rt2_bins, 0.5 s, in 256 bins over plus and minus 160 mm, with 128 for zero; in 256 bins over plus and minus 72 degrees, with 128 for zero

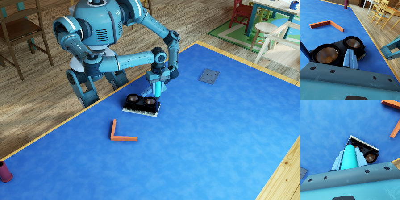R 505 -33 165, 1 -1 -100, -36 -93 0, 34. L 394 -20 67, -24 -88 -40, -97 26 0, 0. Base. Camera 1231 -883 1056, -51 56 -65, 73 68 2

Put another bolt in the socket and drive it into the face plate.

0 127 128 127 128 128 128 255 128 128 128 128 128 128 254 128 128 128
